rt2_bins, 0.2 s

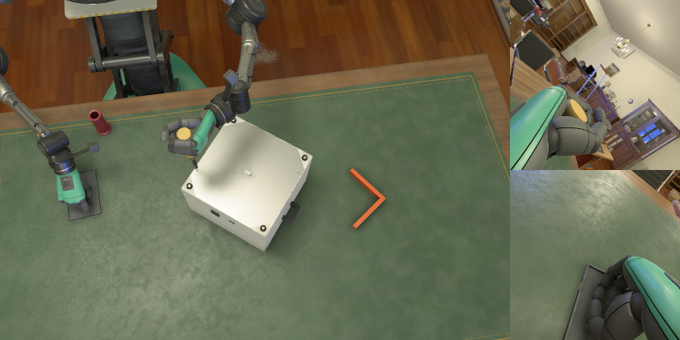R 622 -126 -3, 1 10 -99, 100 -1 1, 0, tips 18 40 105, 19 54 107, 6 44 65, -10 42 58, -22 41 53. L 651 158 411, 0 -99 12, -100 -1 -9, 0, tips 36 -63 103, 20 -36 70, 6 -34 70, -9 -32 62, -22 -32 59. Base. Camera 1094 311 1296, -36 5 -93, 14 99 0

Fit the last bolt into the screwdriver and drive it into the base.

0 128 128 128 128 128 128 255 128 128 128 128 128 128 128 128 128 128 128 128 128 128 128 128 128 128 128 128 128 255 128 128 128 128 128 128 128 128 128 128 128 128 128 128 128 128 128 128
